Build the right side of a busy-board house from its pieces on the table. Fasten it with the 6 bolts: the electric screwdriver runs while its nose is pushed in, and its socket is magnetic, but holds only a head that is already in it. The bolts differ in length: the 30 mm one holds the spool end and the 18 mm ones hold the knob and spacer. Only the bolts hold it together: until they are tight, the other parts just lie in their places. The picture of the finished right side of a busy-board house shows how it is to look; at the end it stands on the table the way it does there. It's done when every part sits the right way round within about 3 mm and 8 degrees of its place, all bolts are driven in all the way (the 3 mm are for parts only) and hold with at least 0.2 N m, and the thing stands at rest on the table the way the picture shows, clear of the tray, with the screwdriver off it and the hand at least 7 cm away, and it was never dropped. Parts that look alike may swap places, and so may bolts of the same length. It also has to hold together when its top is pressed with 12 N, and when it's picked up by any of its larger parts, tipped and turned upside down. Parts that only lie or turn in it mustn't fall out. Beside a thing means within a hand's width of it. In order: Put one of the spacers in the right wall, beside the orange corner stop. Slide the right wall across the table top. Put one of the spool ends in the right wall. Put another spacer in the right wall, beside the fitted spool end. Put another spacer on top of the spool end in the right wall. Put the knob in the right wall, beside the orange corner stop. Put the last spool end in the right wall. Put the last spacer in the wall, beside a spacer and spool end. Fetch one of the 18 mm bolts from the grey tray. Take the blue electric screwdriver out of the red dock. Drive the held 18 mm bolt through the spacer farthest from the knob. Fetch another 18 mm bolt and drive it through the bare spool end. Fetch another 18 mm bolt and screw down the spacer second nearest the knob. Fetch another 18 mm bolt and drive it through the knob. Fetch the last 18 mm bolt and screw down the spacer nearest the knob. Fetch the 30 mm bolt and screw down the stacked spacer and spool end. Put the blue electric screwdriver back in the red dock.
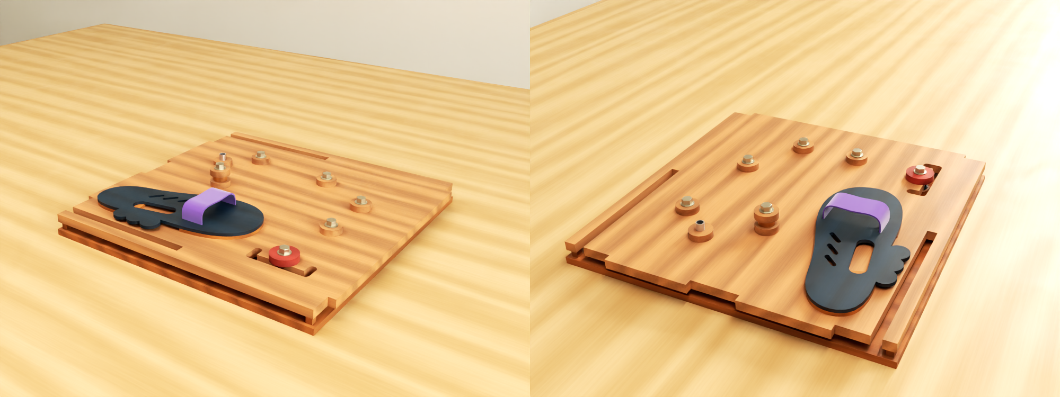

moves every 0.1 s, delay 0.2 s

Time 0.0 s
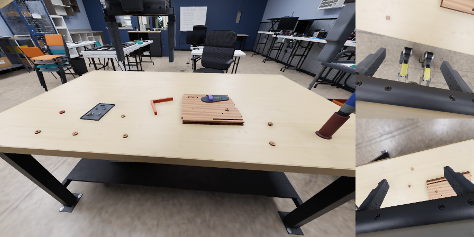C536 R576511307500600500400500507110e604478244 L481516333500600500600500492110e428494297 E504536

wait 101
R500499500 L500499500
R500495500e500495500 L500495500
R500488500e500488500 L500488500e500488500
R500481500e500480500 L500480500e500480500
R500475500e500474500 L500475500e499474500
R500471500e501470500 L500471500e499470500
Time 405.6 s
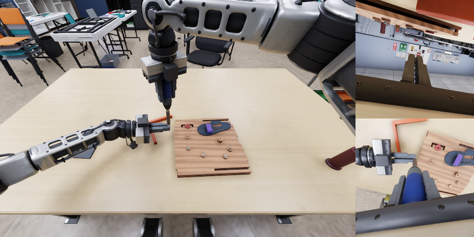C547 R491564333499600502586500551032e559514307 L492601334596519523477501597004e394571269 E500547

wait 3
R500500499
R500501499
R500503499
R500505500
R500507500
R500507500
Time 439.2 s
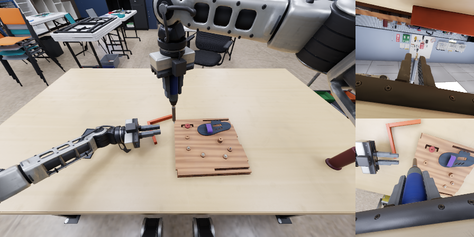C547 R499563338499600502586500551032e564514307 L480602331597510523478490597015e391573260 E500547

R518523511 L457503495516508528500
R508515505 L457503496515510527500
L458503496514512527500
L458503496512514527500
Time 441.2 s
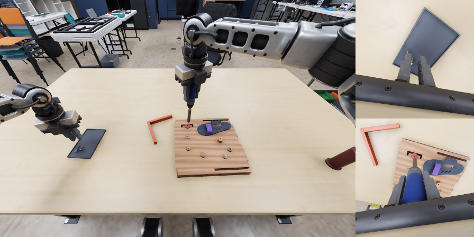C547 R512574347499600502586500551032e573520306 L396610325501600500596499527015e375542257 E500547

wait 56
R500500500 L500501501500500500496
R499502500 L499506504
R498504500 L499511506
R498505501 L498513507
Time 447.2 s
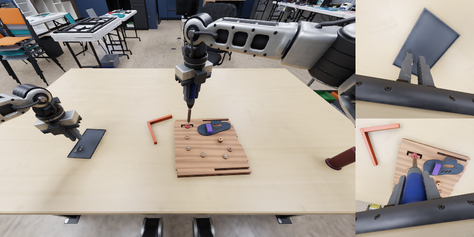C547 R512575347499600502586500551032e573520306 L396610325500600500596499527011e375542257 E500547

R499504502 L498512506
R499503502 L499511503
R499502501 L499508500
L499505499
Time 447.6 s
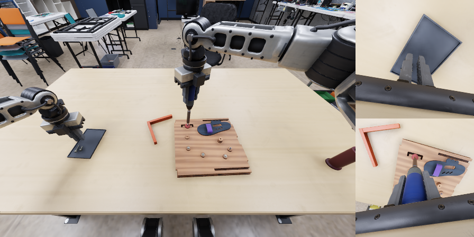C547 R512577347499600502586500551032e572522306 L395615328501600500596499527011e377544260 E500547

R500500499
L500500500
hold
hold
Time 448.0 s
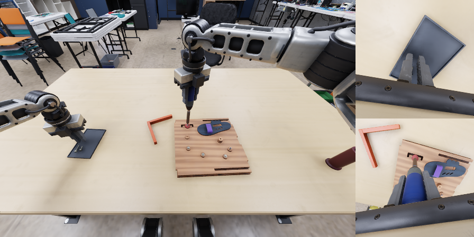C547 R511578347499600502586500551032e572522306 L395618328500600500596499527011e377545260 E500547

hold
L500500500
L500501500
L500504501
L500507500
L501508498
L502506494
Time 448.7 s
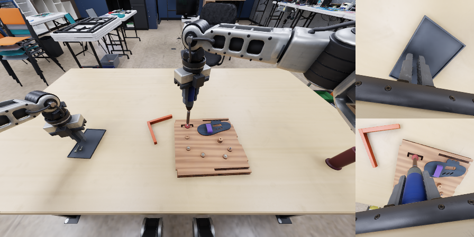C547 R512578347499600502586500551032e572522306 L395618328500600500596499527011e377545261 E500547

R500499500 L503503491
L502500489
L503500488
L503500488
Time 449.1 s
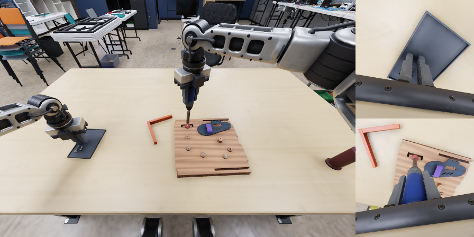C547 R512578347499600502586500551032e572522306 L396621326500600500596500527011e377546259 E500547

L503500490
L502500494
hold
L500501497
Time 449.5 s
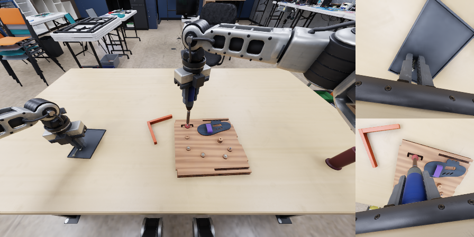C547 R512578347499600502586500551032e572522306 L397621322500600501596499527010e375544256 E500547

L499501497499500500490
hold
hold
hold
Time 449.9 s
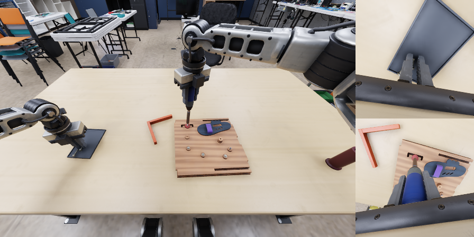C547 R512578347499600502586500551032e572522306 L397621322501600501596499527003e375544256 E500547

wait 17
R500499500
hold
R500500500
R500501499
R500501499
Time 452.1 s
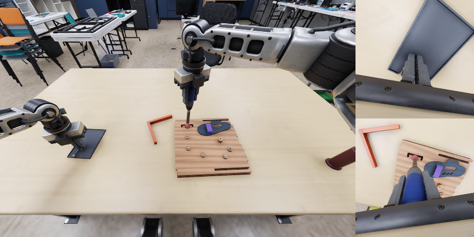C547 R512578347499600502586500551032e572522306 L397621322501600501596499527004e375544256 E500547

R500501499
R500501500
hold
hold
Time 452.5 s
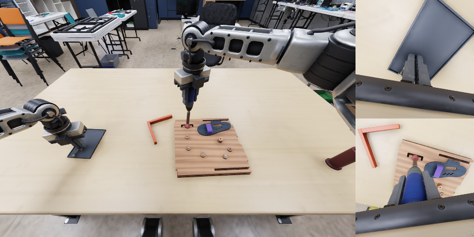C547 R512579347499600502586500551032e572522306 L397621322501600501596499527004e375544256 E500547

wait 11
R500500499
R499501499
R499503499
R500503499
R500504500
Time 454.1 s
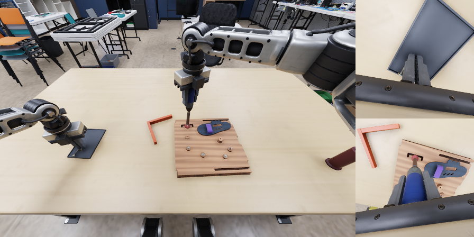C547 R511579347499600502586500551032e572523306 L397621322501600501596499527004e375544256 E500547

R499503500
hold
hold
hold
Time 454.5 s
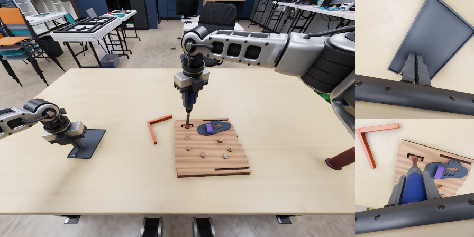C547 R511581347499600502586500551032e572524306 L397621322501600501596499527004e375544256 E500547

hold
hold
hold
hold
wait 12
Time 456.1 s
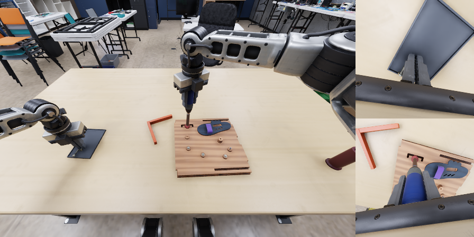C547 R511581347499600502586500551032e572524307 L397621322501600501596499527004e375544256 E500547

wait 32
R500500500 L500498498
R500502500 L501489499
R500504500 L506480500498498498500
R500506499 L521478504495496494500
R499507500 L534481509492494491500
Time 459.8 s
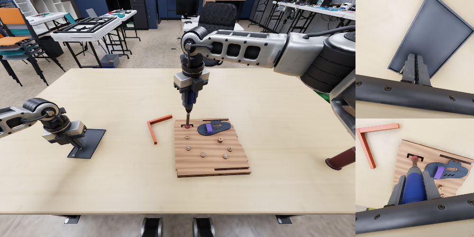C547 R511581347499600502586500551032e572524307 L398619322500600501596499527004e375544256 E500547

L539487511490493488500
R500505500 L537491511489492487500
L536494511489492487500
L536495511489492488500
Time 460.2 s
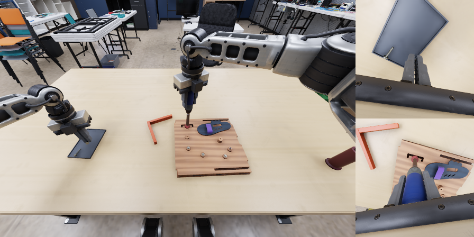C547 R511582347500600502586499551032e571524307 L409611324513599491593491535004e378545263 E500547

R501505500 L537496511488492488500
R501506500 L538496512488492488500
L539497511487492488500
R500505500 L539498510487493489500
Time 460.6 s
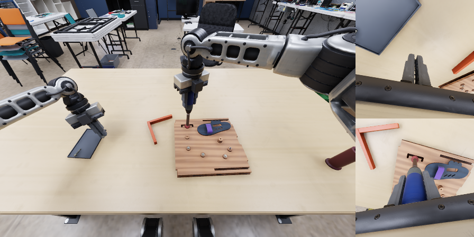C547 R511582347499600502586500551032e572524307 L425608329533592477586481548004e385550273 E500547

L538497508487493489500
L537496507486493489500
L536496506486494489500
L538497506486494490500
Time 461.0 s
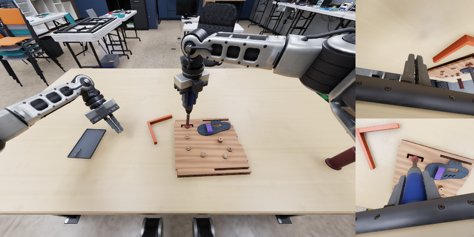C547 R511582347499600502586500551032e572524307 L442607333550579465576478561004e396555283 E500547

L539497505485494490500
R500505500 L539496504485495490500
L538495504485495490500
R500505500 L538496503484496490500
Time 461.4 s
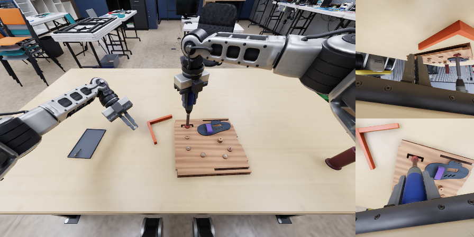C547 R511582347499600502586500551032e572524307 L458605336565561455567482572004e408559291 E500547

L538497501484496491500
R501505500 L538497499484497491500
R501505500 L538497497485497491500
L538497495487498492500
